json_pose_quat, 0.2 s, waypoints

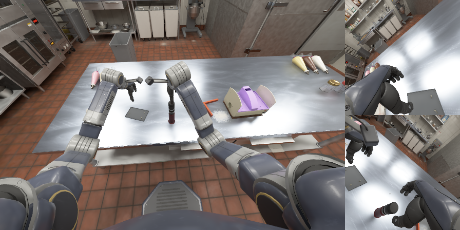R 550 -31 241, 0 0 -100, 100 0 0, 64, tips 15 7 125, 24 86 126, 6 86 125, -10 41 66, -21 39 60. L 653 198 171, 0 0 -100, -100 0 0, 69, tips 15 -4 124, 21 -89 125, 4 -89 125, -12 -90 121, -28 -91 109. Base. Camera 108 -5 676, 59 -4 -80, -7 -100 0
{"right": {"position": [0.550, -0.031, 0.241], "rotation": [0.002, -0.707, -0.708, 0.000], "gripper": 0.064, "thumb": [0.015, 0.007, 0.125], "index": [0.024, 0.086, 0.126], "middle": [0.006, 0.086, 0.125], "ring": [-0.010, 0.041, 0.066], "little": [-0.021, 0.039, 0.060]}, "left": {"position": [0.653, 0.198, 0.171], "rotation": [0.000, 0.706, -0.709, 0.001], "gripper": 0.069, "thumb": [0.015, -0.004, 0.124], "index": [0.021, -0.089, 0.125], "middle": [0.004, -0.089, 0.125], "ring": [-0.012, -0.090, 0.121], "little": [-0.028, -0.091, 0.109]}, "base": [0.000, 0.000, 0.000]}

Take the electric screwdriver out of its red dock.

{"right": {"position": [0.549, -0.031, 0.238], "rotation": [-0.004, -0.706, -0.708, -0.002], "middle": [0.006, 0.087, 0.125], "little": [-0.021, 0.039, 0.059]}, "left": {"gripper": 0.070, "middle": [0.004, -0.090, 0.125], "ring": [-0.012, -0.090, 0.122], "little": [-0.028, -0.090, 0.109]}}
